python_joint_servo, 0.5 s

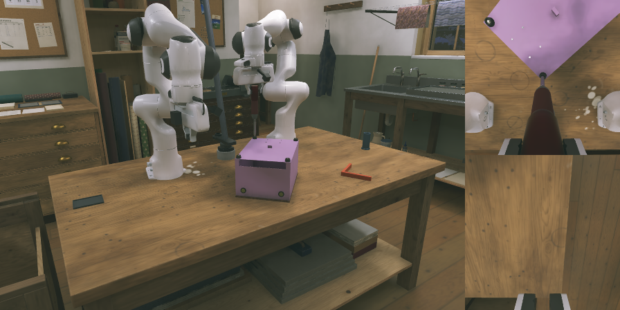R joints -37 3 27 116 -1 62 -100, 611 -461 330, 0 0 -100, 100 0 0, 13. L joints 41 -29 17 138 9 70 52, 263 12 388, 0 0 -100, -1 -100 0, 36. Camera 1519 -845 592, -82 48 -32, 51 86 -3
right.servo_j([-0.649, 0.046, 0.476, 2.022, -0.020, 1.082, -1.737])
right.gripper.move(0.013)
left.servo_j([0.708, -0.503, 0.289, 2.405, 0.151, 1.228, 0.903])
left.gripper.move(0.036)

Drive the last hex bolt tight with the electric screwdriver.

left.servo_j([0.707, -0.499, 0.293, 2.419, 0.152, 1.209, 0.904])
left.gripper.move(0.027)
